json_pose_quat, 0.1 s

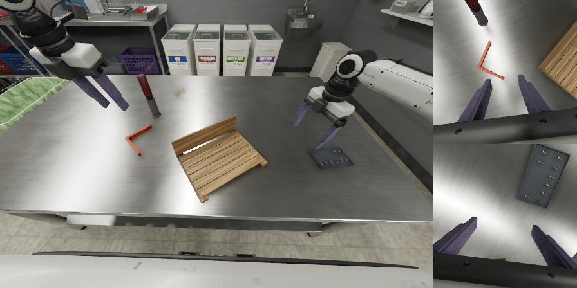R 546 -341 106, 0 1 -100, -94 -34 0, 116. L 514 329 255, 20 -4 -98, -17 -98 1, 56. Base. Head 2 51. Camera 146 2 522, 63 2 -78, 3 -100 0
{"right": {"position": [0.546, -0.341, 0.106], "rotation": [0.002, -0.818, 0.575, 0.003], "gripper": 0.116}, "left": {"position": [0.514, 0.329, 0.255], "rotation": [0.013, 0.991, -0.087, 0.103], "gripper": 0.056}, "base": [0.000, 0.000, 0.000], "head": [0.029, 0.888]}

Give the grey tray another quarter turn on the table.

{"right": {"position": [0.535, -0.390, 0.098], "rotation": [0.000, -0.800, 0.600, 0.005]}, "head": [0.028, 0.888]}
